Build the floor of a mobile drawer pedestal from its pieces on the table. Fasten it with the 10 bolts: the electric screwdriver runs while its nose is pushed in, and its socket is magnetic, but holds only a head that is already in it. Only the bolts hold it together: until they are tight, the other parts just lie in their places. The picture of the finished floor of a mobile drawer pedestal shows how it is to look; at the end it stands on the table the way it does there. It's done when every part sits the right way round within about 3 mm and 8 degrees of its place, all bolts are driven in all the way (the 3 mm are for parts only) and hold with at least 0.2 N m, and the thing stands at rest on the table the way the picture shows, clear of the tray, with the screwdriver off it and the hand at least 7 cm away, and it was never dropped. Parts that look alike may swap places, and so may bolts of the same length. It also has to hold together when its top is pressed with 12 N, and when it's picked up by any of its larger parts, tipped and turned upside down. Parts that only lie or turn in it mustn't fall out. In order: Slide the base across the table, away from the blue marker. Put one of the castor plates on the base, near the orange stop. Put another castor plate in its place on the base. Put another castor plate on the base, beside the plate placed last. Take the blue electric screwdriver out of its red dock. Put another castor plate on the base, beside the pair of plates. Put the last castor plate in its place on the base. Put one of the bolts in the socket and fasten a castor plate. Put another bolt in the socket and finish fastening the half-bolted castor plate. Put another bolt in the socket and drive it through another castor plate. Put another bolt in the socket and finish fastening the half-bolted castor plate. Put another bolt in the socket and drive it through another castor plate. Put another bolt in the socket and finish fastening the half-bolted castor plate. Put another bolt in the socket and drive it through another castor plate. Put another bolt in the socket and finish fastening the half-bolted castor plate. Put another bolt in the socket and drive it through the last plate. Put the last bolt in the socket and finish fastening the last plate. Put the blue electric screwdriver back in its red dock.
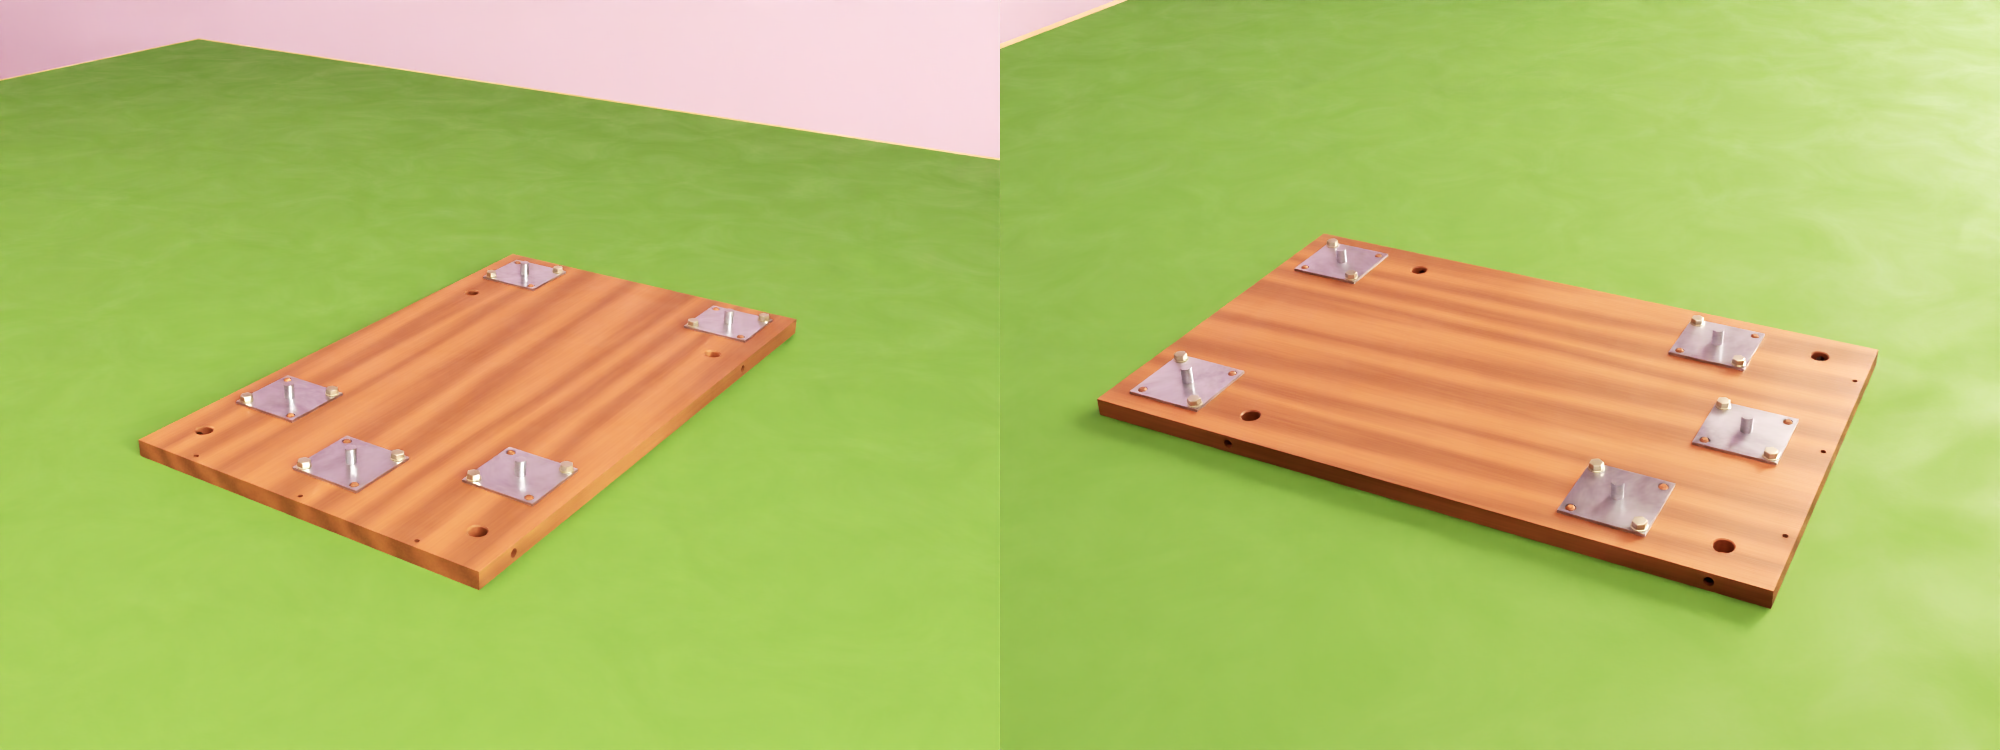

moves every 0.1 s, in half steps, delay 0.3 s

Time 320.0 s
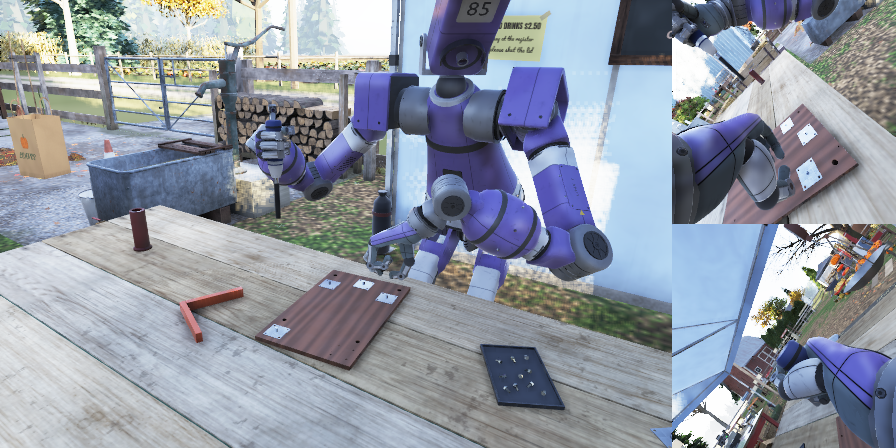C521 R482544488582491444443492418000t535566601i520537568m505536568r491533562e484594590 L527612464488599489588506454004t517467606i518439608m506457574r490460566e620595459

Rm501507491
Rt498503498
hold
hold
hold
Rm500507491
Rt498502499
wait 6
Rm500507490
hold
hold
Rr498511492
Rt499502499
Ri502508491
hold
hold
hold
hold
hold
Rr499510491
hold
hold
Ri501508490
hold
hold
Rt498503498
hold
Rr500511492
hold
hold
Ri502507490
hold
hold
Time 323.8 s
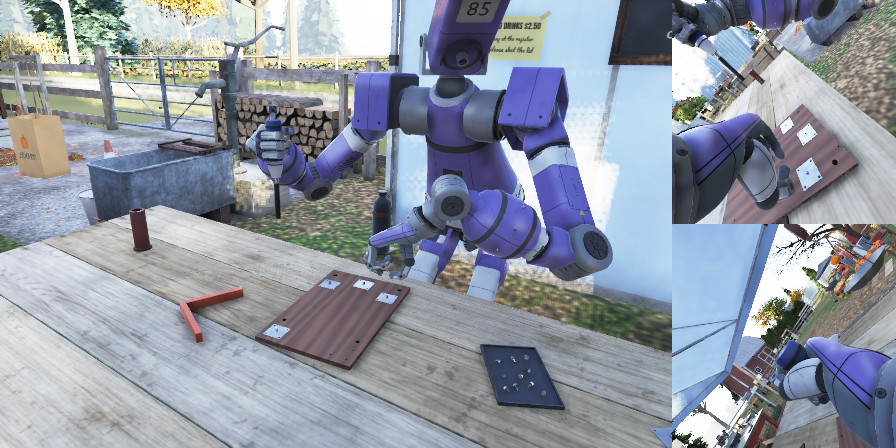C521 R482544488582491443443492418000t535565601i520537568m505537568r491533563e484594590 L527612464488599489588506454004t517467606i518439608m506457574r490460566e620595459

Rr499510491
Rt499501500
Rt499500500r498510491
hold
hold
hold
hold
Rt498502499r499511492
Rm501506490
hold
Rt498502499
hold
Rt498503499
Rt499502499
Rt499501500
hold
Rm500507490
Rt499501499
hold
hold
hold
Rt499502499
hold
hold
Rt498502499
Rt498503499
hold
Rt499502499
Rt499501499
hold
hold
hold
Rr499510491
hold
hold
Rt499502499
hold
hold
Rt498503499
Rm500507490
Rt499502499
Rt499501499
hold
hold
hold
Rr499511492
hold
Rt499502499
hold
Rt499501500
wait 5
Ri501507490
hold
hold
Rt499502499
hold
hold
Rt499503498
hold
Rt498503498
hold
hold
hold
hold
Rt498503498
hold
hold
hold
Rt499504498
hold
Rr499510491
hold
hold
hold
hold
Rt498504498
